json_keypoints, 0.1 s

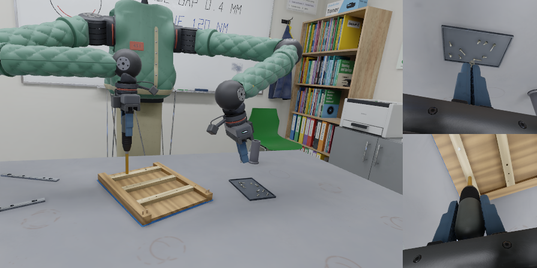R 644 -113 171, 0 0 -100, 97 26 0, 31. L 796 237 116, 2 34 -94, -100 8 1, 2. Camera 1452 -152 362, -91 33 -23, 33 94 7
{"right": {"points": [644.6, -113.5, 291.4, 619.6, -119.6, 171.5, 668.5, -106.5, 171.3]}, "left": {"points": [794.2, 197.0, 228.8, 785.3, 238.3, 116.0, 806.8, 236.5, 115.7]}}

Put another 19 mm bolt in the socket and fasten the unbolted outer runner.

{"right": {"points": [644.0, -113.6, 286.1, 634.1, -115.9, 166.1, 653.6, -110.7, 166.1]}, "left": {"points": [773.9, 208.1, 234.2, 762.2, 228.6, 116.1, 782.1, 226.9, 115.5]}}
